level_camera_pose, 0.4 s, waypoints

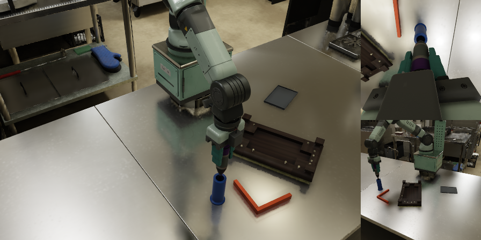R 115 685 642, 0 100 0, -77 0 -64, 33. Camera 882, 0 65 76, 100 0 0
R529671410500600500423500436033

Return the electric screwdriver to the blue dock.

R529679410500600500423500436000
